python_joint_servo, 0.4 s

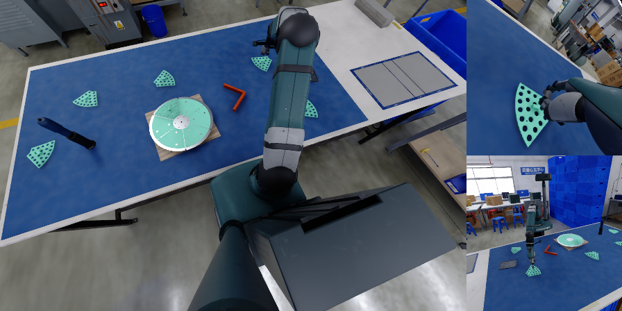R joints 24 49 74 21 0, 712 -279 57, -2 1 -100, 91 -41 -2, 0, tips 33 78 95, 29 110 121, 5 40 64. Torso joints 510. Base. Camera -8 155 676, 34 -12 -93, -33 -95 0
arm.servo_j([0.426, 0.854, 1.290, 0.369, 0.001])
arm.gripper.move(0.000)
arm.move_thumb(0.033, 0.078, 0.095)
arm.move_index(0.029, 0.110, 0.121)
arm.move_middle(0.005, 0.040, 0.064)
torso.move(0.510)
base.move(0.000, 0.000, 0.000)

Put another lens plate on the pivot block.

arm.servo_j([0.417, 0.907, 1.158, 0.434, -0.001])
arm.move_thumb(0.033, 0.078, 0.094)
